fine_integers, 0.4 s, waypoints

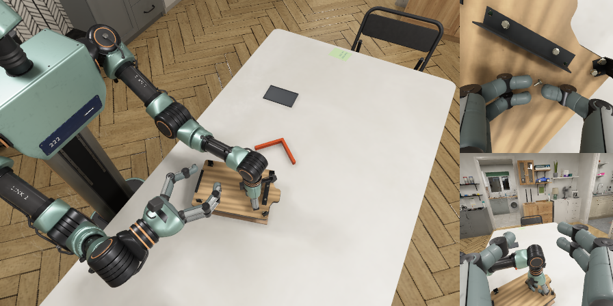R 633 -2 507, 20 98 -1, 98 -20 -2, 56, tips 0 -37 146, 12 36 147, -12 36 147. L 648 191 84, -2 3 -100, 68 -73 -4, 11, tips 0 14 129, 12 -13 130, -12 -14 130. Base. Camera 876 -225 1088, -33 45 -83, 85 53 -5
63269,-216,50683,-13689,-11018,-13383,5587,0,-3731,14584,1151,3575,14667,-1152,3557,14668,64817,19106,8370,-28862,-11428,120,1060,0,1442,12919,1152,-1300,13035,-1151,-1356,13044,0,0,0

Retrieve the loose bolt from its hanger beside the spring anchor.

63284,-213,50676,-13675,-11026,-13378,5641,0,-3757,14588,1152,3585,14671,-1151,3590,14673,64760,19098,8030,-28859,-11428,122,1077,0,1416,12947,1151,-1293,13033,-1152,-1329,13045,-12,-2,0
